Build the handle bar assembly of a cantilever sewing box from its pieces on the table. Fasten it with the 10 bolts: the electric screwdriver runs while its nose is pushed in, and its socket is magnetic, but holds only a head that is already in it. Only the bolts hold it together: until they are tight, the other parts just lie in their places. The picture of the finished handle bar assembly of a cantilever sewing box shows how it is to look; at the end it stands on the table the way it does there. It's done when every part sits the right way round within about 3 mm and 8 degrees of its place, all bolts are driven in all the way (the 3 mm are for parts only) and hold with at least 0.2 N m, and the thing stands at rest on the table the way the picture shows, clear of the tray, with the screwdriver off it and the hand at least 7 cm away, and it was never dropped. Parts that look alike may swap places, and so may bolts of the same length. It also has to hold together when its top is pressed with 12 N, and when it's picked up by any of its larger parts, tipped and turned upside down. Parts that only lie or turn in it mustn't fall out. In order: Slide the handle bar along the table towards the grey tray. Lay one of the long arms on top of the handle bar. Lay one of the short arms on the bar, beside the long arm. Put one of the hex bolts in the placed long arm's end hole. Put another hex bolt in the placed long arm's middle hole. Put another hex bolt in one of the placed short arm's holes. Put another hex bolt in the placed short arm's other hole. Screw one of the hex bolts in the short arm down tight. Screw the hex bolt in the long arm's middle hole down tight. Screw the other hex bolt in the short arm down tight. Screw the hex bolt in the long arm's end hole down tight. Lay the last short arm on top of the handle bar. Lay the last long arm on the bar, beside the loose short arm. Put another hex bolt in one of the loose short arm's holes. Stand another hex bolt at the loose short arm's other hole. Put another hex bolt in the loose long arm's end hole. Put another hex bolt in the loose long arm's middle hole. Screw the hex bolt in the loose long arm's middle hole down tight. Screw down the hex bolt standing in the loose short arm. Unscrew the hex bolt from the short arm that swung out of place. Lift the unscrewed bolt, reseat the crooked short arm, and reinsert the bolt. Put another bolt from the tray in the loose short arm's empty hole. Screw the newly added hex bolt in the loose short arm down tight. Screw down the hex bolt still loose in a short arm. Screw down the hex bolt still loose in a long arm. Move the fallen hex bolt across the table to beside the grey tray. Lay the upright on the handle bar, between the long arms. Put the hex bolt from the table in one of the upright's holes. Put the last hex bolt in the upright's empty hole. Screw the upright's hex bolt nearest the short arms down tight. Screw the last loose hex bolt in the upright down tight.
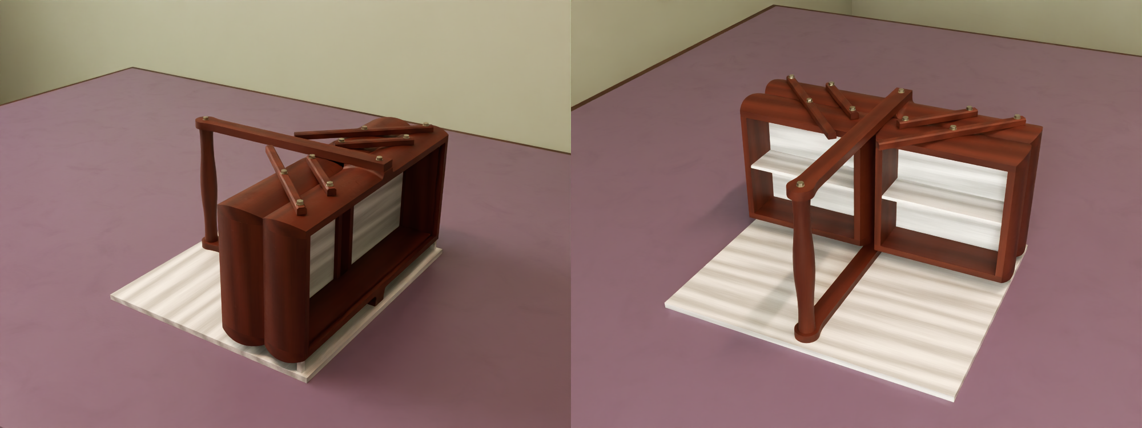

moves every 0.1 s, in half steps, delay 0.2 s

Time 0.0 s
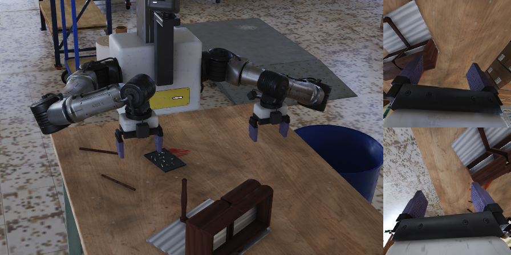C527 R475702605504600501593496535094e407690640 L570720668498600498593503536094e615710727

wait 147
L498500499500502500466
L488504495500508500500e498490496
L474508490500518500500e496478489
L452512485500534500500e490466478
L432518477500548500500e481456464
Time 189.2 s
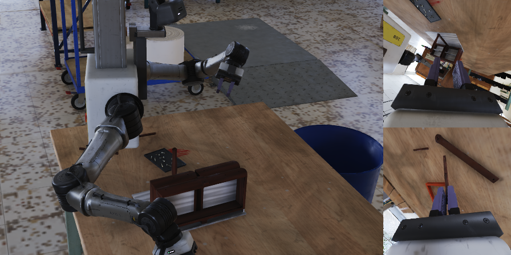C527 R513756537542588478410544505007e431728599 L539732779467563430594531483030e508748863

R578504454495506496500
R567506460495506496500
R553512470496506499500
R530520484
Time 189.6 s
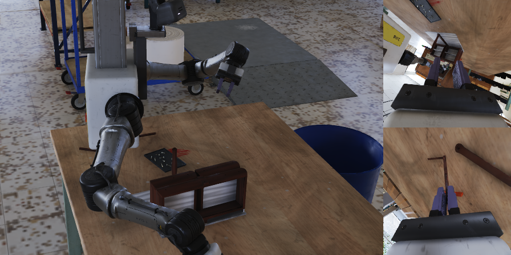C527 R529757527543587474411546507007e450724597 L539732779467563430594531483030e508748863

R511526494
R498528499498500499500
R497526503
R499520507
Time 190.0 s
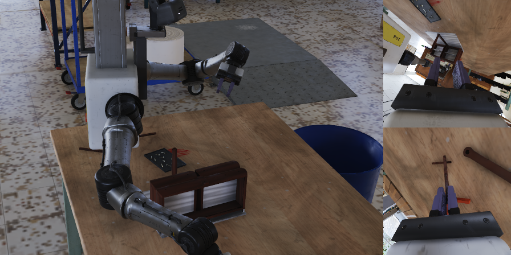C527 R533762525543586472412546508007e455724596 L539732779467563430594531483030e508748863

R504512514500502500500
R505504518
R504502520500502500500
R506502524
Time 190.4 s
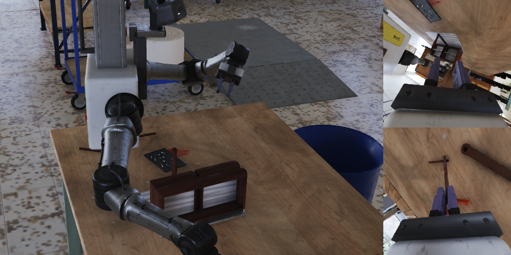C527 R534765528542586471412546509007e453724596 L539732779467563430594531483030e508748863

R507500525500504500500
R510500525500504500500
R511500523500504500500
R513500522503504500500
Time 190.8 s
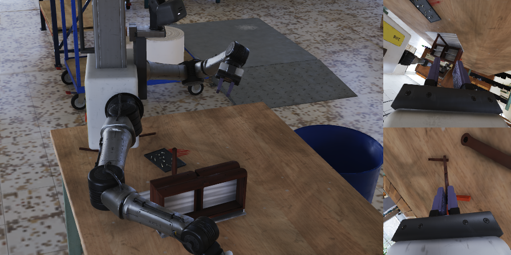C527 R535765533542586471412546511007e450724597 L539732779467563430594531483030e508748863

R514500520503504500500
R518500522500504500500
R517500520500504500500
R514496518
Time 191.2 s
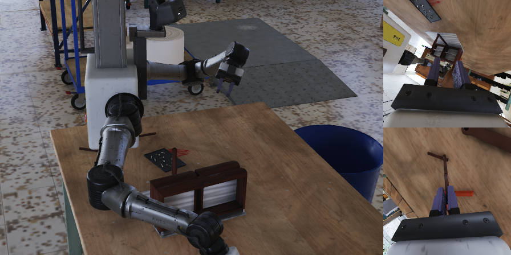C527 R539765538541586469413546514007e450724597 L539732779467563430594531483030e508748863

R508488512500502500500
R500476506500502500500e500506500
R494470498
R491472495
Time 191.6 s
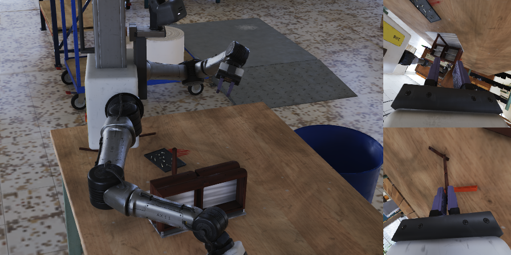C527 R540762540540586469413546516007e450724597 L539732779467563430594531483030e508748863

R493480496
hold
hold
hold
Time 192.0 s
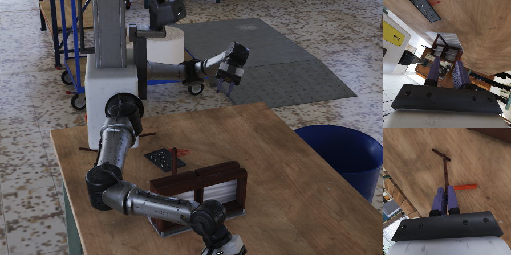C527 R539758540540586469413546516007e449724597 L539732779467563430594531483030e508748863

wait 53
L500500500500500500505
R505496510500498500500 L501494498500502494500
R511492523497492500500 L504484498499506486500
R521484545496486502500 L510466495500510473500
R531478570494478500500 L514448493500516457497
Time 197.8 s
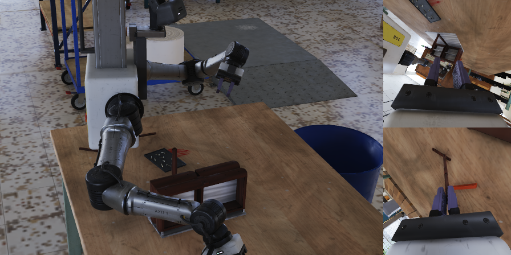C527 R540757541541586469413546515007e449724597 L539731778468564430594528482035e509747863

R537472588494474500500 L515438492500520449500
R537470597494472500500 L511436491500520449500
R537470600493470502500e506504500 L508444491500518455507
R537470597493470502500 L507454492501514463500e512464492
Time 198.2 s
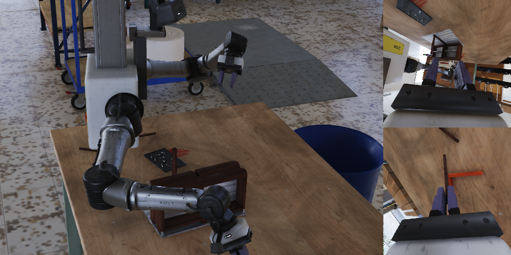C527 R546752557545585472411546498007e448723597 L541720777481572433595497470035e514739860

R537470594494470500500e518498500 L507468495501510474500
R538470593494470500500 L504480498502506483500
R538472593494470500500 L501494498501504493500
R537470594493470502500 L500494500500502497500
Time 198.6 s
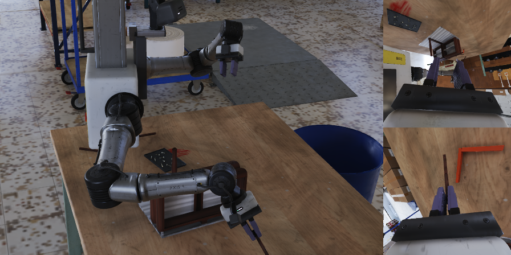C527 R554745577550584478414545476007e451723596 L542711776493576435588474461032e516734858

R539470595492470501500 L500498500
R537470597493470499500 L500500500
R537472597494470500500
R539472595493470502500
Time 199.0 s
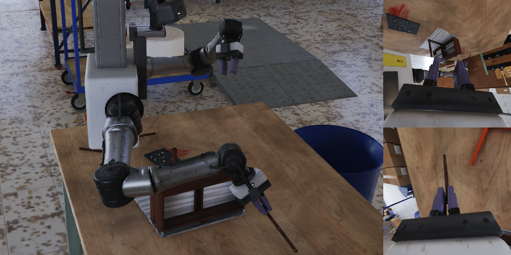C527 R563738600554583486423542452007e459721597 L542710776494576435587472460032e516733858

R539472595493470502500
R539470595494472500500
R539468595493472499500e562480515
R540468597493470499500
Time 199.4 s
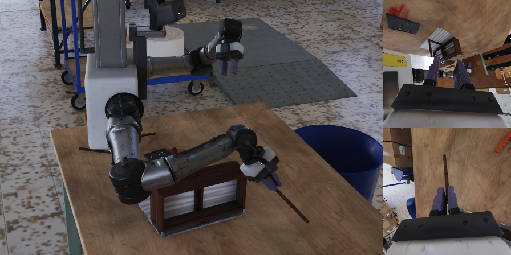C527 R571733618555583493433539436007e472718598 L542710775494576435587472460032e516733858

R540470597494470500500
R540472594493470502500e568474525
R536468593492470501500
R531468594493470499500
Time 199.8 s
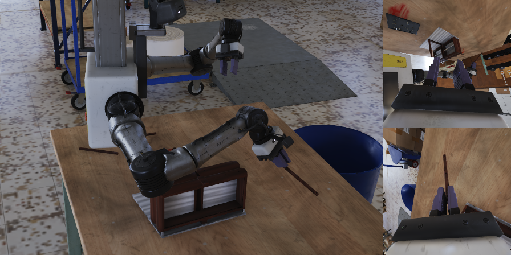C527 R581725641555583502452534419007e487713603 L542710775494576435587472460032e516733858

R523472595493470499500
R514472595490470499500e553474534
R503476593489468498500
R493478590488466495500
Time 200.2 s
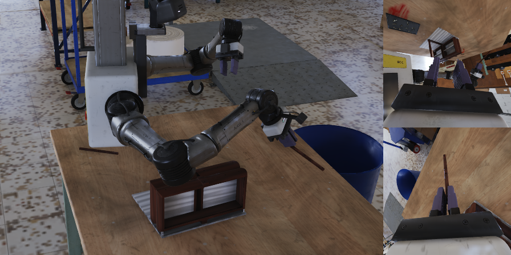C527 R586719662554583509471528408007e500708610 L542710776494576435587472460032e516733858

R479482588488466495500
R469488587486466495500
R459490586484464494500e521480521
R450488584484462494500
